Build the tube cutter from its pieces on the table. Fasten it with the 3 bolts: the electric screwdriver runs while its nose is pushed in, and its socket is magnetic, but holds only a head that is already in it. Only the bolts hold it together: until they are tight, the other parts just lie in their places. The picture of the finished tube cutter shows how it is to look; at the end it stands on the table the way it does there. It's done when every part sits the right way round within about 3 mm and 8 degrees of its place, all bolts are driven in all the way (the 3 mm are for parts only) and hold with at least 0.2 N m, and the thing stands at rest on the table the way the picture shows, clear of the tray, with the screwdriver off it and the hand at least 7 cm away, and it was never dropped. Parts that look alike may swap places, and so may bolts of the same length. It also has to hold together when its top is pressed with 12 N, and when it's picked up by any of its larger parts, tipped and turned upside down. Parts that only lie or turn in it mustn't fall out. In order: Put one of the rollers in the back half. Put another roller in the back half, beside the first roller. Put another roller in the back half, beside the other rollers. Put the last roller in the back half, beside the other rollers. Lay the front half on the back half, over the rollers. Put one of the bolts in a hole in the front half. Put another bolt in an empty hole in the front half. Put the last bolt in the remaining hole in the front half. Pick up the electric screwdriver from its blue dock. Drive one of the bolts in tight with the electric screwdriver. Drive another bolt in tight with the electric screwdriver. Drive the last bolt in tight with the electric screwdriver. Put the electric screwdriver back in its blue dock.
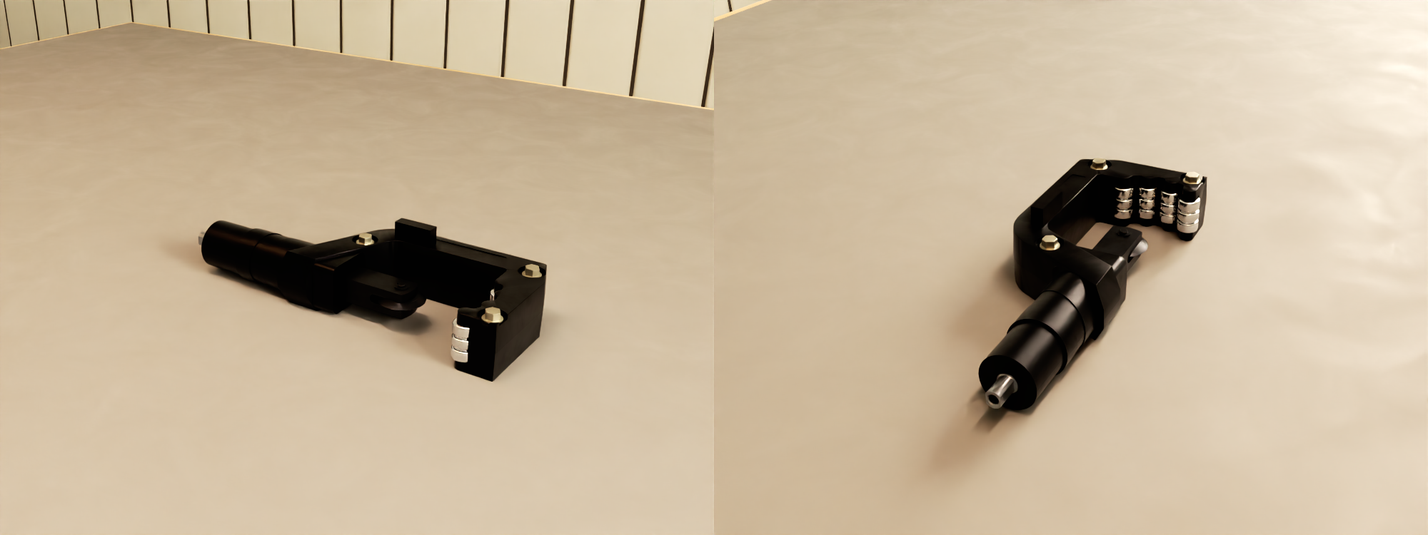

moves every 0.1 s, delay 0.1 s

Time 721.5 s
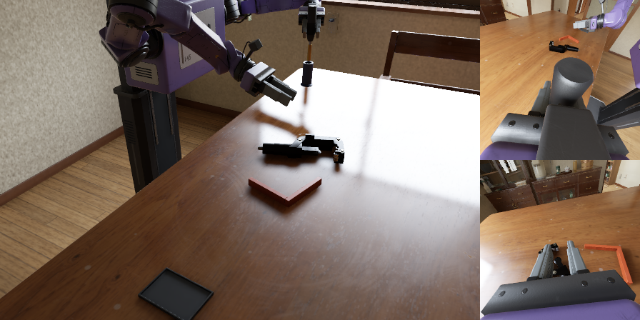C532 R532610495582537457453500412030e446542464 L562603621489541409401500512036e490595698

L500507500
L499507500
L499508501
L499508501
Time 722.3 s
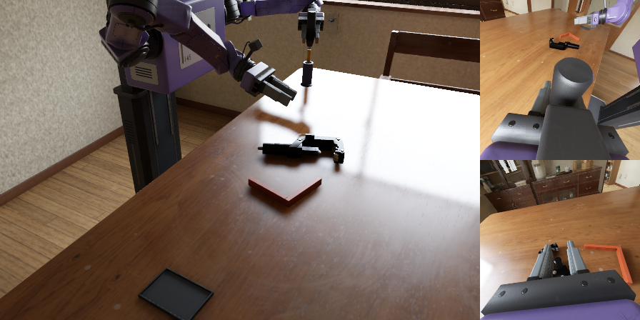C532 R532610495582537457453500412030e446542464 L562608621489541409401500512036e489596698

L500507500
L500508500
L500508500
L500508500
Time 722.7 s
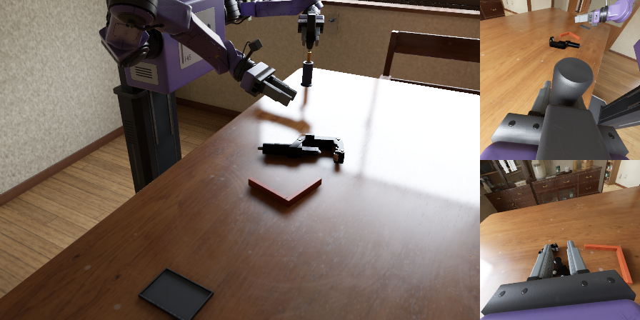C532 R532610495582537457453500412030e446542464 L562610621489541409401500512036e489596698

L500507500
L500507500
L499507500
L499508500
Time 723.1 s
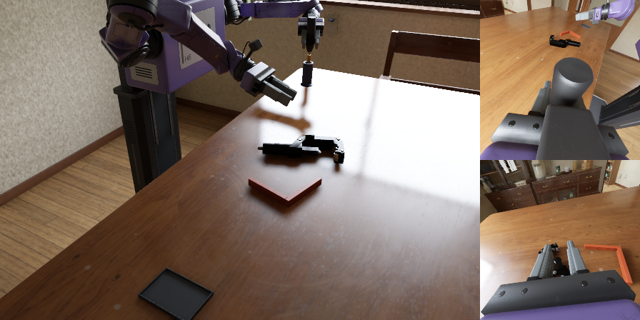C532 R532610495582537457453500412030e446542464 L562613621489541409401500512036e489596698

L499508500
L499508500
L500507500
L500507500
